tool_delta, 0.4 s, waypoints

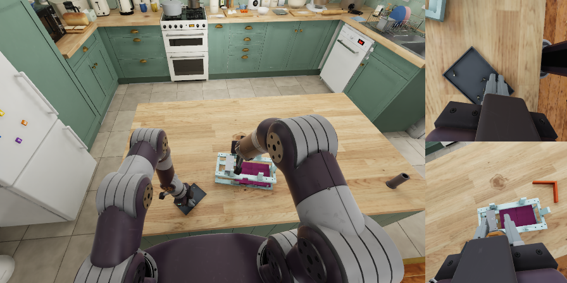R 127 631 496, 7 78 63, 99 1 -13, 35. L -105 884 348, 33 94 -3, -9 -1 -100, 6. Base. Camera 915, 0 76 65, 100 0 0

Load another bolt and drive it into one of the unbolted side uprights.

R500500499500500500490 L499501505500501500502 B500500500
